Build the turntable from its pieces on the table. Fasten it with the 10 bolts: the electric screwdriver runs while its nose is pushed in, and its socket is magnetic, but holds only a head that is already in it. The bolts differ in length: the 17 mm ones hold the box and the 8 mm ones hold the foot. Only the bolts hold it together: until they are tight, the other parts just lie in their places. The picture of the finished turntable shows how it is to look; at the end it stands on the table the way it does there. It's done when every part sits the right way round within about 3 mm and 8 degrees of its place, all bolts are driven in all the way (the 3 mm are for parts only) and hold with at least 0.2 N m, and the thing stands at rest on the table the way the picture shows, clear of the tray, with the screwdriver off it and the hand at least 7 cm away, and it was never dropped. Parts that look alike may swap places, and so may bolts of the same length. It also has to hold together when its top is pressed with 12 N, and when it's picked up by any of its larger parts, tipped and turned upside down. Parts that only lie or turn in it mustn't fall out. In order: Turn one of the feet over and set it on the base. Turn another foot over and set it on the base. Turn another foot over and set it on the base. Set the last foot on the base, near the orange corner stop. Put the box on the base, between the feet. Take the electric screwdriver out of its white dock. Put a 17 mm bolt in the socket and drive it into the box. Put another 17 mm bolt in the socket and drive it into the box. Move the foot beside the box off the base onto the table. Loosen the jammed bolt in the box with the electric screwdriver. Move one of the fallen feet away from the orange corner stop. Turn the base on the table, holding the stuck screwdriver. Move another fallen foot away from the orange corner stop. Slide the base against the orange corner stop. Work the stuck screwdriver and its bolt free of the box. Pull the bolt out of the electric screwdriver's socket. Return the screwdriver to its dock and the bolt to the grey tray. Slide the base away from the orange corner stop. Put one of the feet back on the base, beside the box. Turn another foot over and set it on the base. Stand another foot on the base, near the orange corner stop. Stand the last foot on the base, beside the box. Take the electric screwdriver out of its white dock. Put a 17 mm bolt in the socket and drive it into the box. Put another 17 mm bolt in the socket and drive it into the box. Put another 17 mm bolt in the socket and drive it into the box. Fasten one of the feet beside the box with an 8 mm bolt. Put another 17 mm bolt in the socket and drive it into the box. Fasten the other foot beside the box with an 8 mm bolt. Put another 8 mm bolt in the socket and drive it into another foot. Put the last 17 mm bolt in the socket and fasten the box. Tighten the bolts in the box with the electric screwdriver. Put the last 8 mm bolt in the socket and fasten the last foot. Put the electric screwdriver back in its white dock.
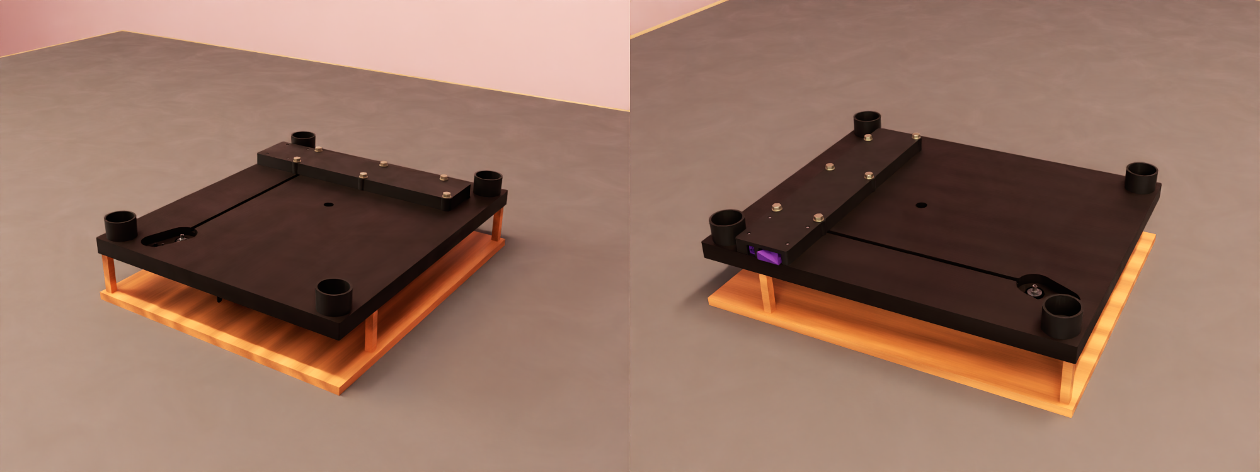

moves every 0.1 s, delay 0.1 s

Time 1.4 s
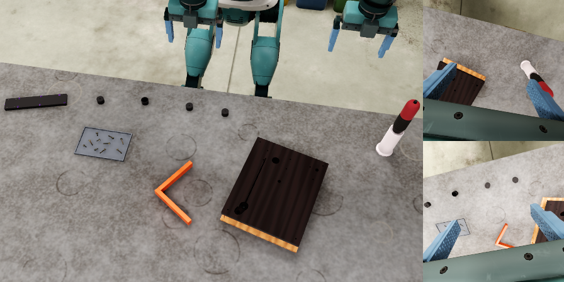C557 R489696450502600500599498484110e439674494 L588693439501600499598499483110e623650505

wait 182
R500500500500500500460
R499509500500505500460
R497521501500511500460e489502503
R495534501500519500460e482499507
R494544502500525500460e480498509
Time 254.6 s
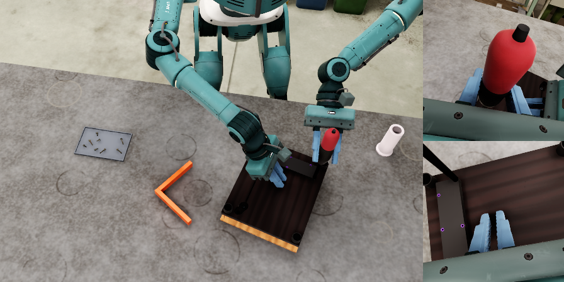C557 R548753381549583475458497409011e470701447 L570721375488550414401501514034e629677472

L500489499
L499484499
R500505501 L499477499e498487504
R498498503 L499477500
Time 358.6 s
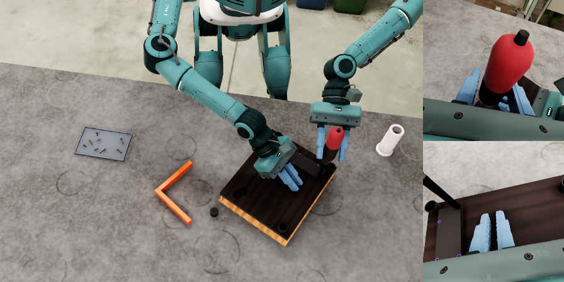C557 R558753378558567453439498421011e468705448 L573719376487548413401498514040e633677474

hold
hold
hold
hold
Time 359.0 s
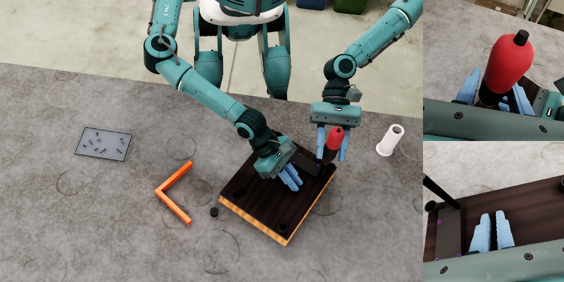C557 R558753378558567453439498421011e468705448 L573719376487548413401498514040e633677474

hold
hold
hold
hold
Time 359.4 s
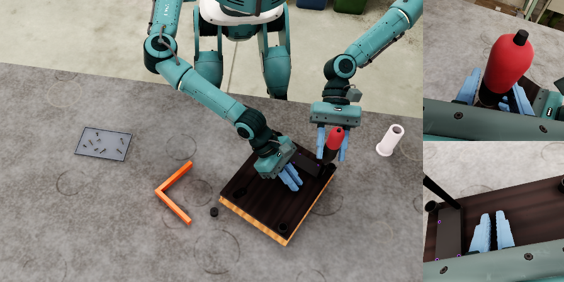C557 R558753378558567453439498421011e468705448 L573719376487548413401498514040e633677474

hold
hold
hold
hold
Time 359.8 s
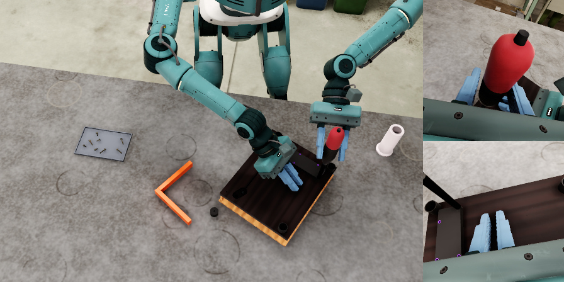C557 R558753378558567453439498421011e468705448 L573719376487548413401498514040e633677474

hold
hold
hold
hold
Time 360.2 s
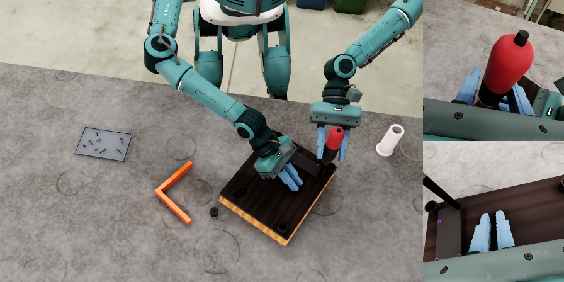C557 R558753378558567453439498421011e468705448 L573719376487548413401498514040e633677474

L500502498501500499500
L500501498502500497500e495492499
hold
L500501498501500499500
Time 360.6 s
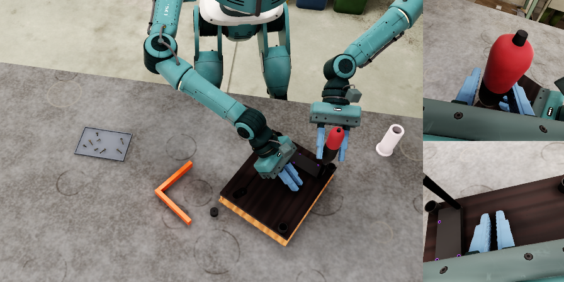C557 R558753378558567453439498421011e468705448 L572719376488550414401500514040e631675474

hold
hold
L500502498500500500470
hold
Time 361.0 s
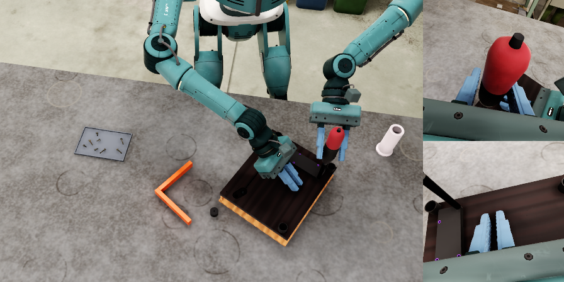C557 R558753378558567453439498421011e468705448 L573719376488550414401501514040e631675474

hold
hold
hold
hold
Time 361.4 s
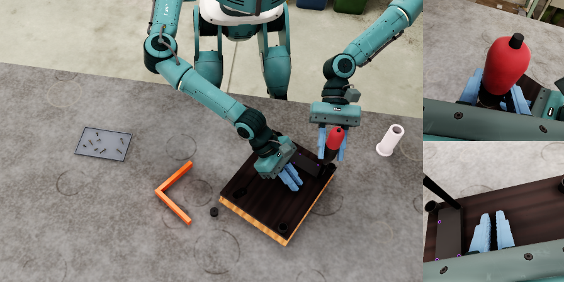C557 R558753378558567453439498421011e468705448 L573719376488550414401501514034e631675474

hold
hold
hold
hold
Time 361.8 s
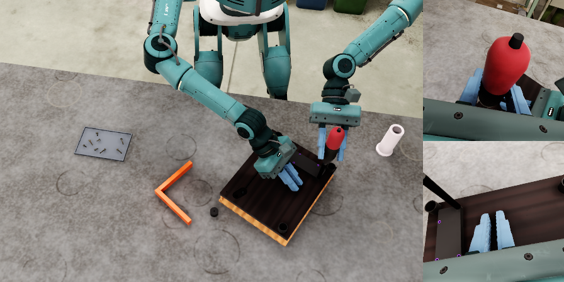C557 R558753378558567453439498421011e468705448 L573719376488550414401501514034e631675474

hold
hold
hold
hold
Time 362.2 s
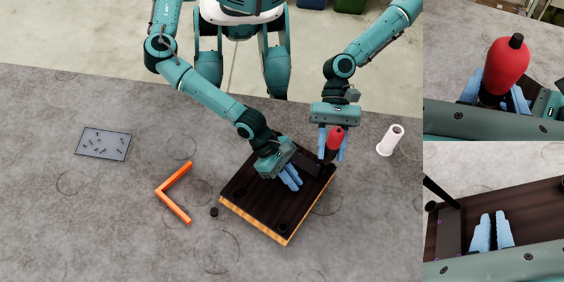C557 R558753378558567453439498421011e468705448 L573719376488550414401501514034e631675474

hold
hold
hold
hold
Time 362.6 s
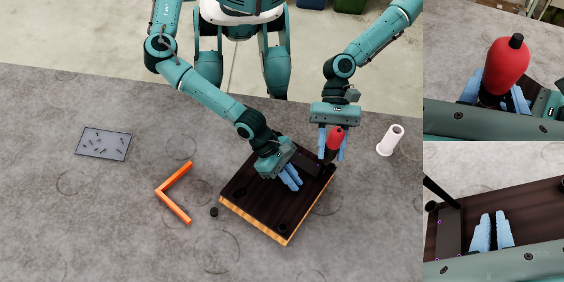C557 R558753378558567453439498421011e468705448 L573719376488550414401501514034e631675474

hold
hold
hold
hold
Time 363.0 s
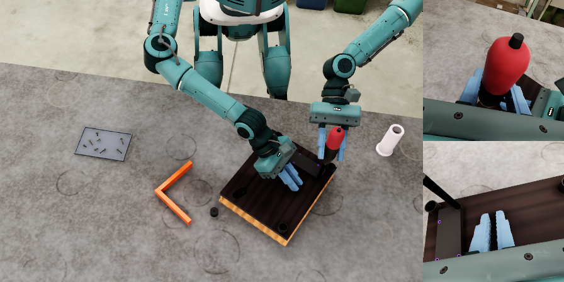C557 R558753378558567453439498421011e468705448 L573719376488550414401501514034e631675474

hold
hold
hold
hold
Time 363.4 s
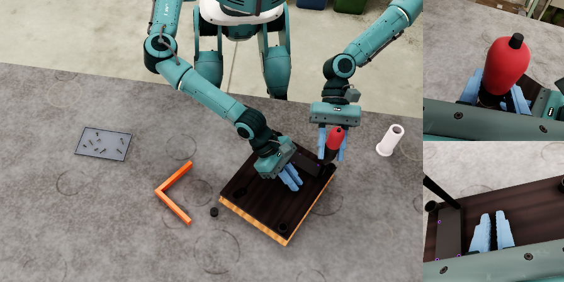C557 R558753378558567453439498421011e468705448 L573719376488550414401501514034e631675474

hold
hold
L500501498501500500500
L500500498
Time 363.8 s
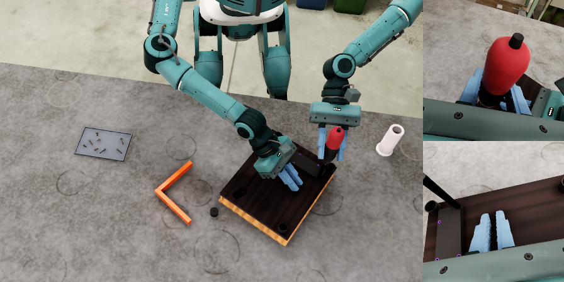C557 R558753378558567453439498421011e468705448 L573719376488550414401501514034e631675474

hold
L500499498
hold
hold
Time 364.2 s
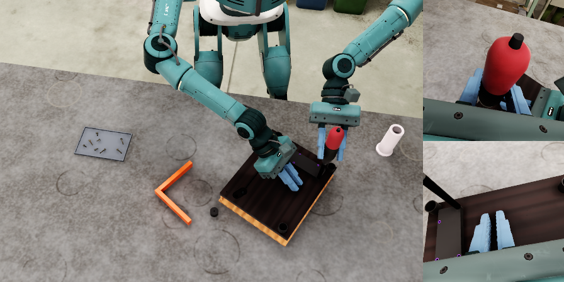C557 R558753378558567453439498421011e468705448 L572719376488550414401501514034e631675474

L500499498501500500500
hold
hold
hold
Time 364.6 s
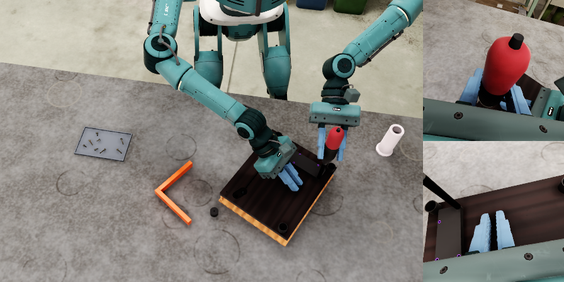C557 R558753378558567453439498421011e468705448 L572719376488551415401501514034e631675474

hold
hold
hold
hold
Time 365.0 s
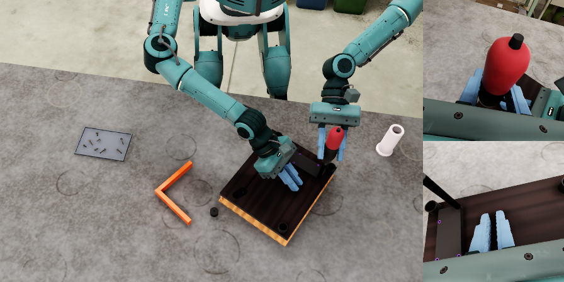C557 R558753378558567453439498421011e468705448 L572719376488551415401502514034e631675474

hold
hold
hold
hold
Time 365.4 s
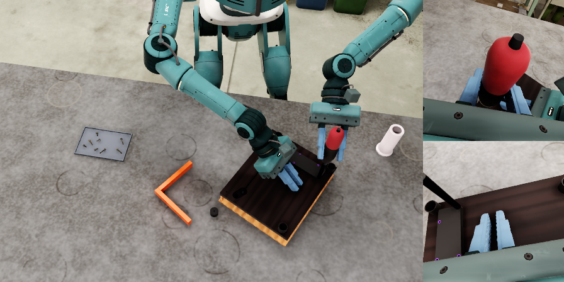C557 R558753378558567453439498421011e468705448 L572719376488551415401501514034e631675474

hold
hold
hold
hold
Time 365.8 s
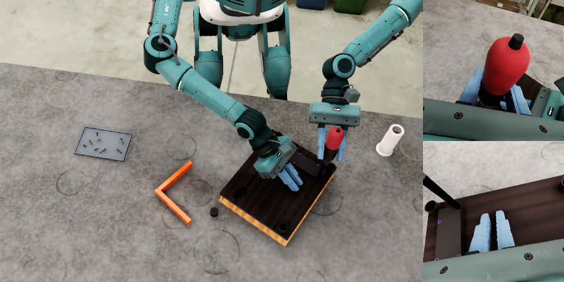C557 R558753378558567453439498421011e468705448 L572719376488551415401502514034e631675474

hold
hold
hold
hold
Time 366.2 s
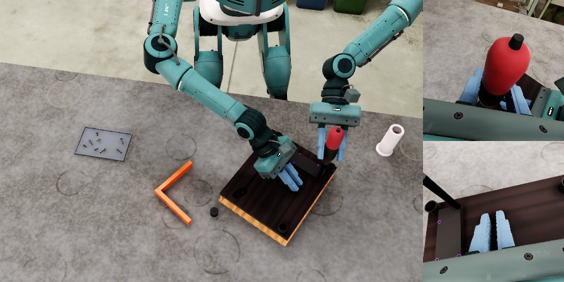C557 R558753378558567453439498421011e468705448 L572719376488551415401501514034e631675474

hold
hold
hold
hold
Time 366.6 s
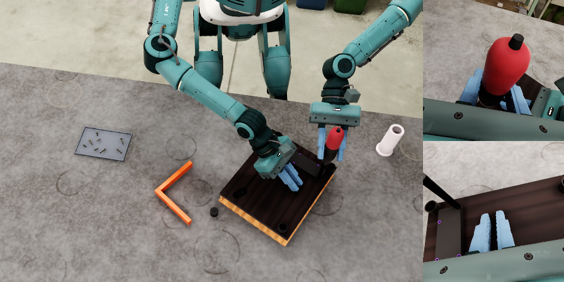C557 R558753378558567453439498421011e468705448 L572719376488551415401501514034e631675474

hold
hold
hold
hold
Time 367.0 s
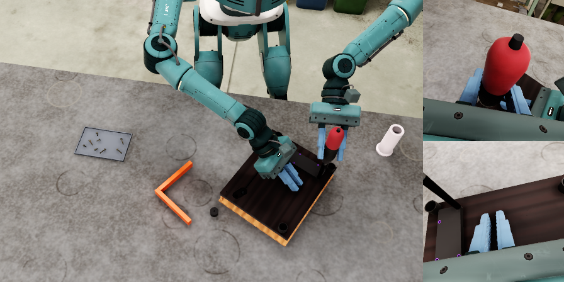C557 R558753378558567453439498421011e468705448 L572719376488551415401501514034e631675474

hold
hold
hold
hold
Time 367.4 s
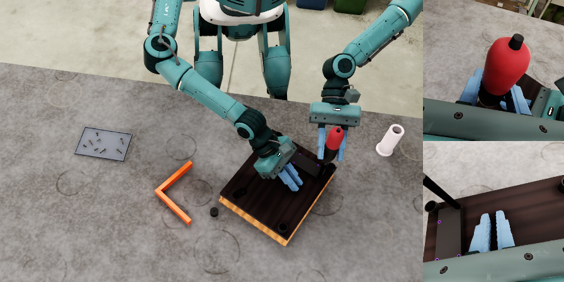C557 R558753378558567453439498421011e468705448 L572719376488551415401501514034e631675474

hold
hold
hold
hold
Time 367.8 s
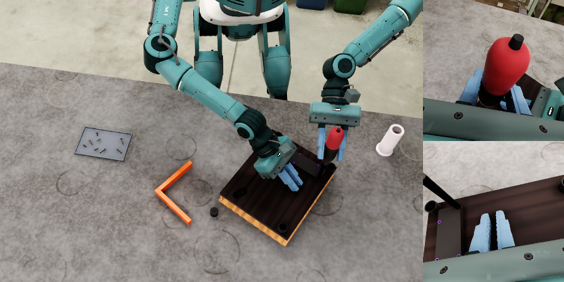C557 R558753378558567453439498421011e468705448 L572719376488551415401501514034e631675474

hold
hold
hold
hold
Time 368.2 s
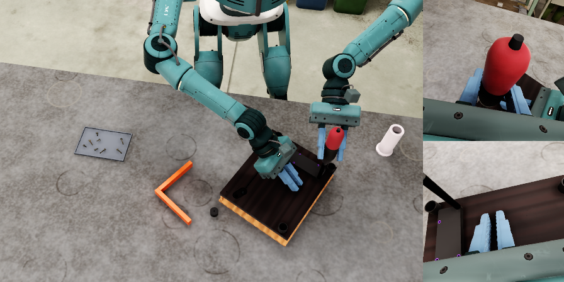C557 R558753378558567453439498421011e468705448 L572719376488551415401502514034e631675474

hold
hold
hold
hold
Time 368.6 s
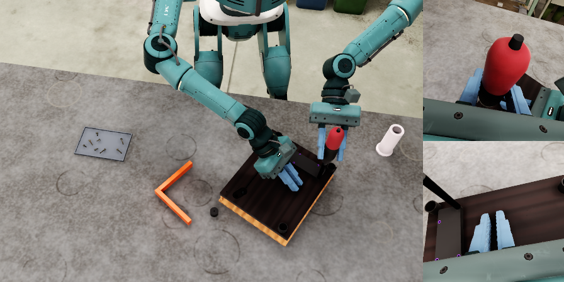C557 R558753378558567453439498421011e468705448 L572719376488551415401502514034e631675474

hold
hold
hold
hold
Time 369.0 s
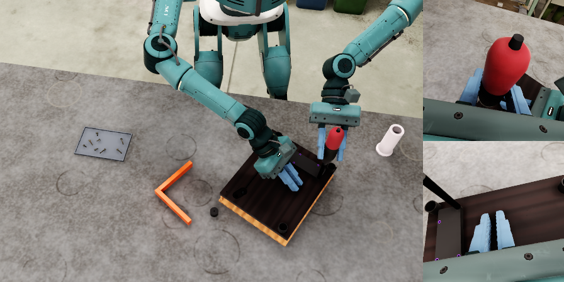C557 R558753378558567453439498421011e468705448 L572719376488551415401502514034e631675474

hold
hold
L500502499
L499503499
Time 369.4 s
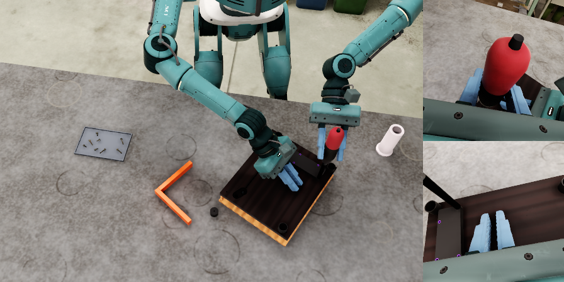C557 R558753378558567453439498421011e468705448 L572719376488551415401501514034e631675474

hold
L500505499
L500508498
L500510498
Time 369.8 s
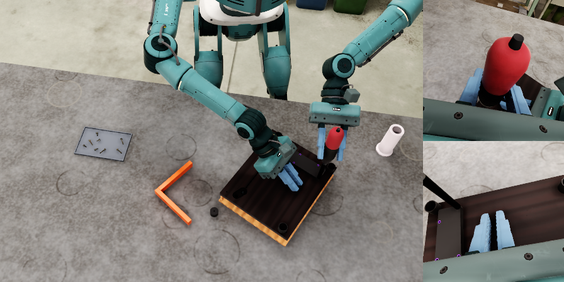C557 R558753378558567453439498421011e468705448 L572719376488551415401502514034e631675474

L500510498
hold
hold
hold
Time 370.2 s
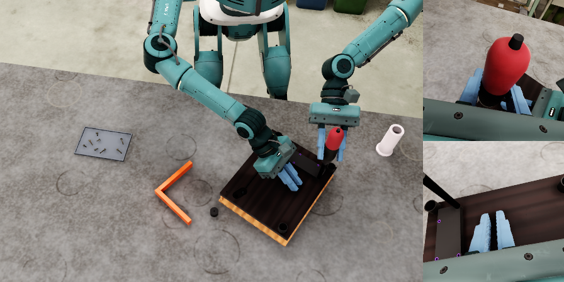C557 R558753378558567453439498421011e468705448 L572719376489551414401502513034e631676473

hold
hold
hold
hold
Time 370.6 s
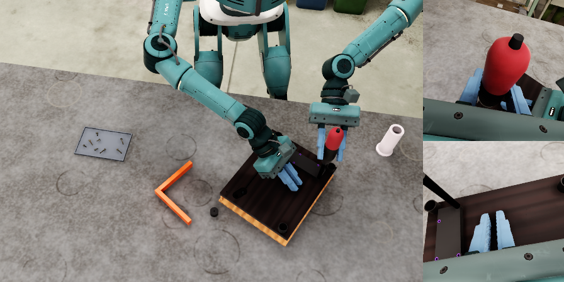C557 R558753378558567453439498421011e468705448 L572719376488550414401502514034e631676473

hold
hold
hold
hold
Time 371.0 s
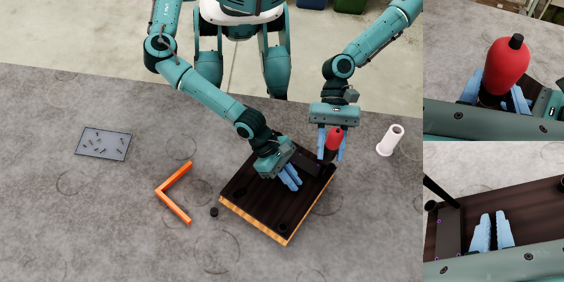C557 R558753378558567453439498421011e468705448 L572719376489550414401502514034e631676473

hold
hold
hold
hold
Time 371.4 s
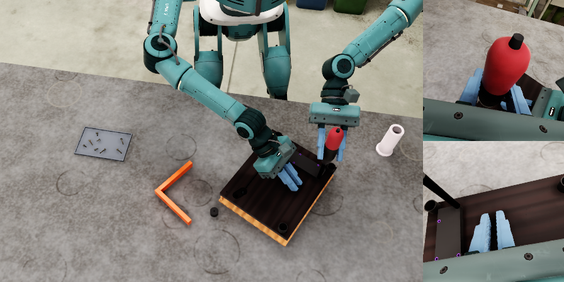C557 R558753378558567453439498421011e468705448 L572719376489550414401502514034e631676473

hold
hold
hold
hold
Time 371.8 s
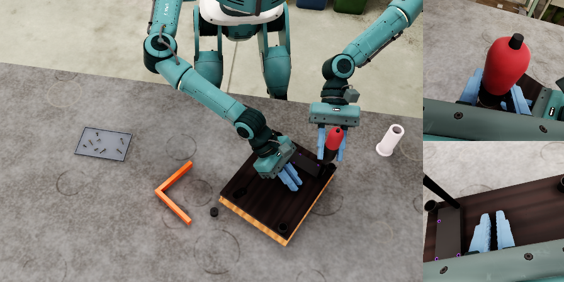C557 R558753378558567453439498421011e468705448 L572719376488550414401502514034e631676473

hold
hold
hold
L500508499
